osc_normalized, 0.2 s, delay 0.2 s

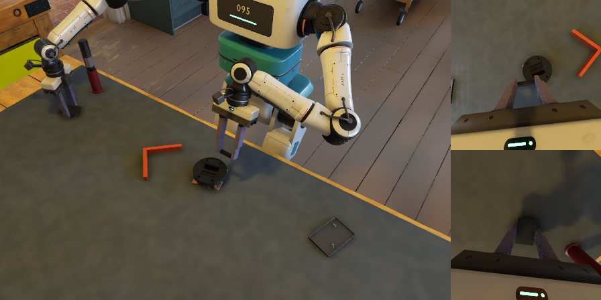R 524 -536 16, 0 0 -100, -89 -45 0, 48. L 416 142 121, 31 2 -95, 3 -100 -1, 47. Base. Camera 1030 609 930, -55 -42 -72, -61 79 0

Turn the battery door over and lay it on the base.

[0.000, 0.000, 0.000, 0.000, 0.000, 0.000, 0.41, 0.028, -0.057, -0.090, -0.028, -0.011, 0.086, 0.41, 0.000, 0.000, 0.000]
